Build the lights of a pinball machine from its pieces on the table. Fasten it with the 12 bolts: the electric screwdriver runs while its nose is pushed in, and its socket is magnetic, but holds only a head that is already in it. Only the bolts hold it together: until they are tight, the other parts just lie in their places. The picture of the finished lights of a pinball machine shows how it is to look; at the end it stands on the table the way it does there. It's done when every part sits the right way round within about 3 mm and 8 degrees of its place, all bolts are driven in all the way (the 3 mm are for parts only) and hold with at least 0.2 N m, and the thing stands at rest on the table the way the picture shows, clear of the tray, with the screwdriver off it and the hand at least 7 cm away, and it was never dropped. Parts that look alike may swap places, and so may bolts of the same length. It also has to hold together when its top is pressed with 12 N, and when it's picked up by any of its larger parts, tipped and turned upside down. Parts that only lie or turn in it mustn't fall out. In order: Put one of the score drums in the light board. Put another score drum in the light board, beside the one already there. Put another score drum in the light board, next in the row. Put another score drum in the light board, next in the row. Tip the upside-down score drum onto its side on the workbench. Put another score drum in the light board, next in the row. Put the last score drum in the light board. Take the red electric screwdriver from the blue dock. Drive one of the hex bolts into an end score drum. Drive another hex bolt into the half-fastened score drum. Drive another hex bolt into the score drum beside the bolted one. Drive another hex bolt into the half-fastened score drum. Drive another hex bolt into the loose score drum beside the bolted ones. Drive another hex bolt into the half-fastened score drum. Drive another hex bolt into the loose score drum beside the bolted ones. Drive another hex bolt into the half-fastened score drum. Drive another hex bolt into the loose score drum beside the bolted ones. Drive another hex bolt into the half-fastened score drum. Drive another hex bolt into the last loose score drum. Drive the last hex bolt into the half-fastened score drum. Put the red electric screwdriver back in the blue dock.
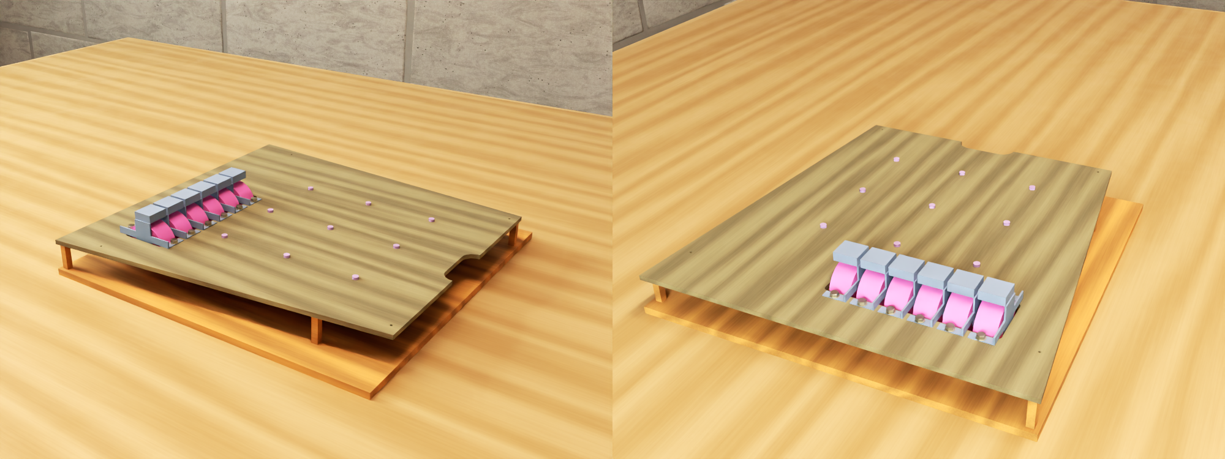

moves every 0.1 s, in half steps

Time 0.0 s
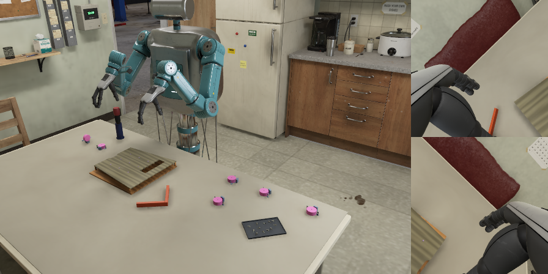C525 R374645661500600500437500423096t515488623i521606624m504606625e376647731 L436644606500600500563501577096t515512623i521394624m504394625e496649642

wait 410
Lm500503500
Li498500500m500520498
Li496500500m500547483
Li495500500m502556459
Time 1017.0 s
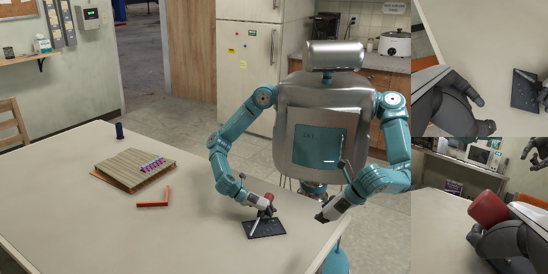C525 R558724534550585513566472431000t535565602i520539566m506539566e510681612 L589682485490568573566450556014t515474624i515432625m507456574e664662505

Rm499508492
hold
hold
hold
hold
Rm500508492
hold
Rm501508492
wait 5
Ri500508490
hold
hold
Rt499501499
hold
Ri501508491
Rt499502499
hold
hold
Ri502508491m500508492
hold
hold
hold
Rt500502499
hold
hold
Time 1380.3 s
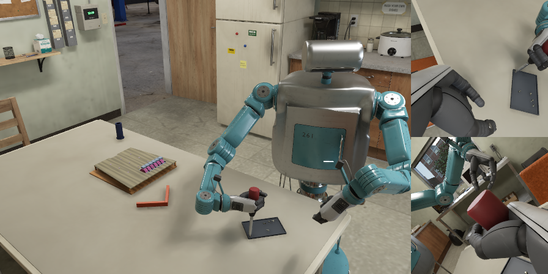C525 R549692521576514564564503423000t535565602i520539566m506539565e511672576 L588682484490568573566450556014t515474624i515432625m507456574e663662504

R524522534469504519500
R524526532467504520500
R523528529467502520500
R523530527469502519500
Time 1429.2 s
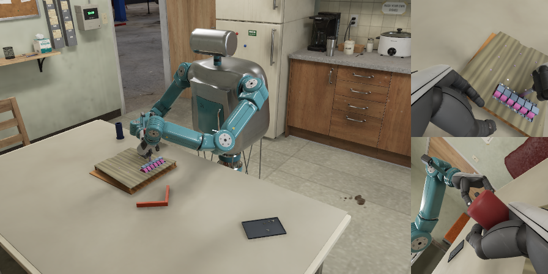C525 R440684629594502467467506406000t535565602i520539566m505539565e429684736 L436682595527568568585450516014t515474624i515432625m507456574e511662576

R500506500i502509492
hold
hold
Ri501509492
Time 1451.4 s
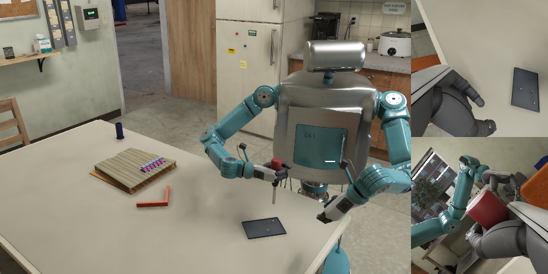C525 R573669532593501537537505407000t535565602i520539566m505539565e501672607 L591682485489568573565450557014t515474624i515432625m507456574e665662505

Rt499501499m501508492e470458491
Re476462492
hold
hold
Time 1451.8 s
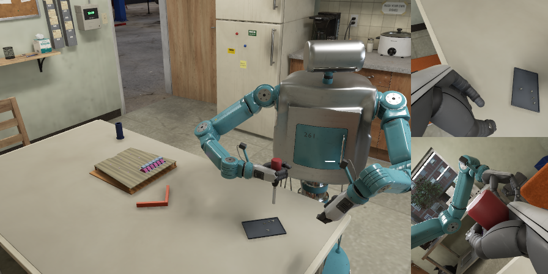C525 R573669532593501537537505407000t535565602i520539566m506539565e497665605 L591681484489568573565450557014t515474624i515432625m507456574e665662505

Rt500501500
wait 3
Rm500508492
hold
R499502496500508502500i502509492
R500506486500520502500
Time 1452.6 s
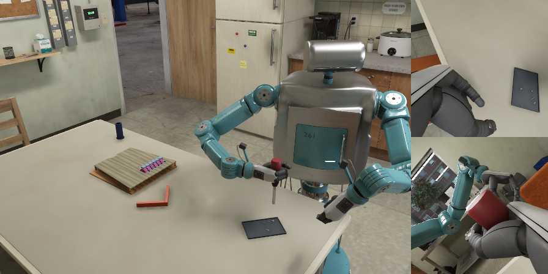C525 R573669532594501535535506406000t535565603i520539566m506539565e497665606 L591682484489568573565450557014t515474624i515432625m507456574e665662505

R500512478498532500500
R502514475498536500500
R500516474500538500500
R497514472500538500500e502502524
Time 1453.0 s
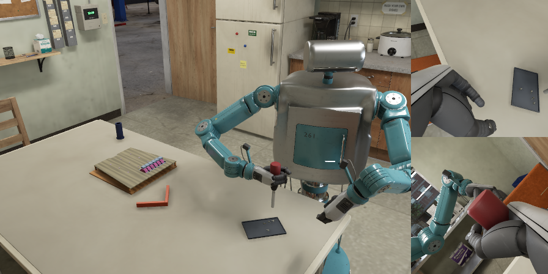C525 R573672525599501511511506401000t535565602i521539566m506539565e498667612 L591682485489568573565450557014t515474624i515432625m507456574e665662505

R497514472500538502500i501509492
R497516472500538502500
R497514472500540500500m499508493
R495514472498540500500
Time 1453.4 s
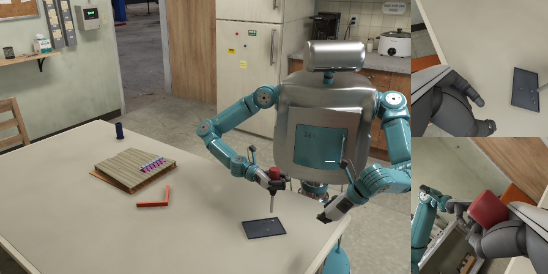C525 R572675518598501482482506402000t535565602i521539566m505539565e499669616 L591682484489568573565450557014t515474624i515432625m507456574e665662505

R493514473498538502500i501509491
R493514473500538502500m500508492
R491514473500538500500
R489516471500538500500i501509491
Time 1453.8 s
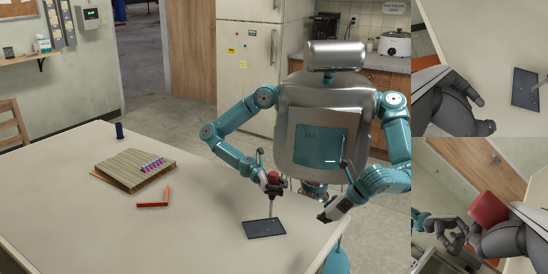C525 R570678511590501455455505411000t535565602i520539566m505539565e503673617 L591682484489568573565450557014t515474624i515432625m507456574e665662505

R489516471502538502500e527532493
R487514472500538502500
R487518474500536500500
R488524476500536500500e543538493
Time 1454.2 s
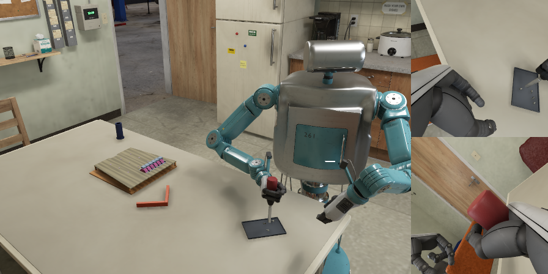C525 R566682504574500433433506426000t535565602i520539566m505539565e511682616 L591682484489568573565450557014t515474624i515432625m507456574e665662505

R491526483500528502500
R497526492m501508492
R500522498
R502514500502500500500
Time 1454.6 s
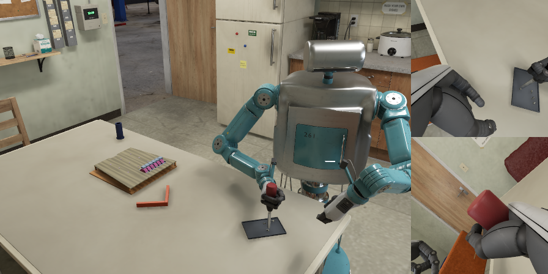C525 R565688502565501424424505435000t535565602i520539566m506539565e517686616 L591682484489568573565450557014t515474624i515432625m507456574e665662505

R500506500
hold
hold
hold
hold
hold
hold
hold
hold
Rm500508492
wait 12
Rm499507491
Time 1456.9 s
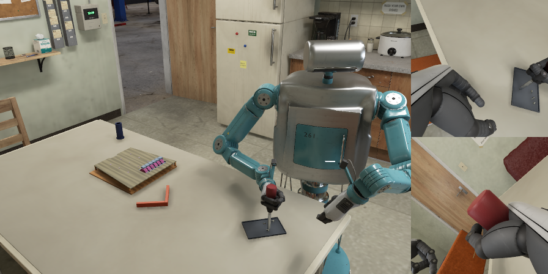C525 R565688501565501424424506435000t535565602i520539566m506539565e517686616 L591682484489568573565450557014t515474624i515432625m507456574e665662505

hold
hold
Rm500508492
hold
Ri501509492
hold
Rm501508492
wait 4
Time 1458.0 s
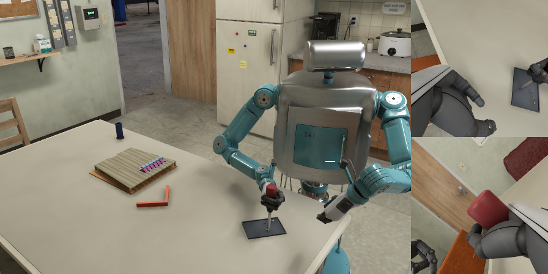C525 R565688501565501424424506435000t535565602i520539566m506539565e517686616 L591682484489568573565450557014t515474624i515432625m507456574e665662505

hold
Rm500508493
hold
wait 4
R500504502
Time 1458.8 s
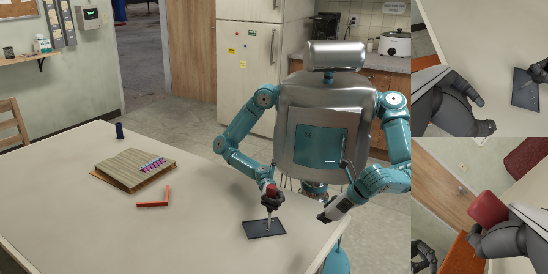C525 R565688502565501424424506435000t535565602i520539566m505539565e517686616 L591682484489568573565450557014t515474624i515432625m507456574e665662505

R500510502m500508492
R500512500
R500508500
R500504500
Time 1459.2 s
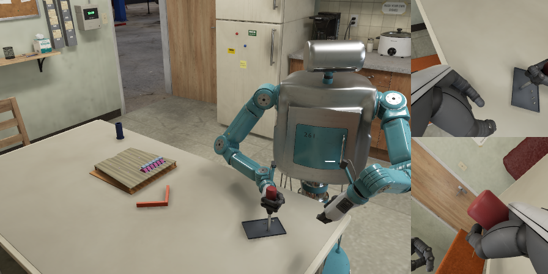C525 R565691502565501424424506435000t535565602i520539566m505539565e519687616 L591682484489568573565450557014t515474624i515432625m507456574e665662505

hold
R500502500502500502500
hold
hold
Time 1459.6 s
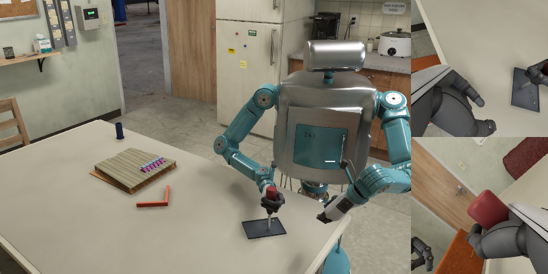C525 R565691502565502424424506435000t535565602i520539566m505539565e518687616 L591682485489568573565450557014t515474624i515432625m507456574e665662505

hold
hold
hold
hold
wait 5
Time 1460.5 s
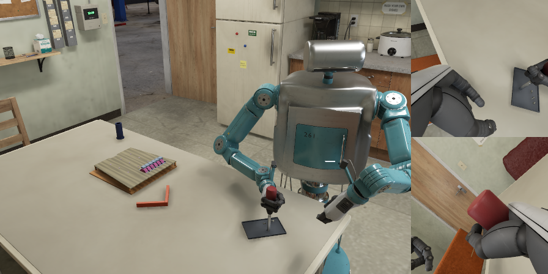C525 R565691502565502424424506435000t535565602i520539566m505539565e518687616 L591682485489568573565450557014t515474624i515432625m507456574e665662505

hold
hold
hold
R498500502500494500500
R497500505500482500500i502508491
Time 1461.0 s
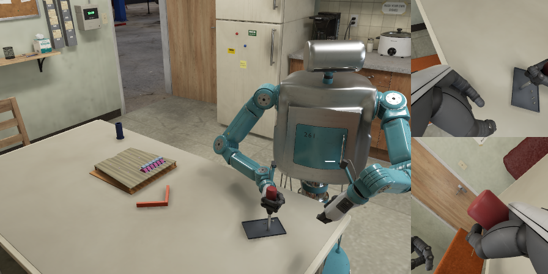C525 R565691502567502425425506434000t535565602i520539566m505539565e517686616 L591682485489568573565450557014t515474624i515432625m507456574e665662505

R495500507500470500500
R493498509500464500500
R494498511500462500500
R494500511500462500500
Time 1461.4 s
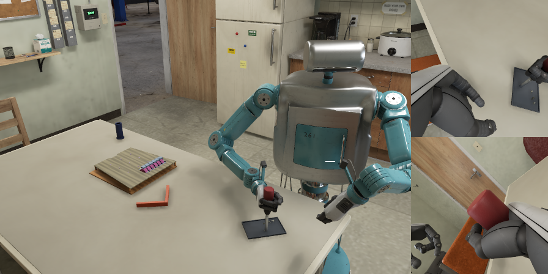C525 R564691504583502444444506418000t535565602i521539566m505539565e512682617 L591682484489568573565450557014t515474624i515432625m507456574e665662505

R492500512500462500500
R490500512500462500500
R490502512500462500500
R490502512500462500500i501509492
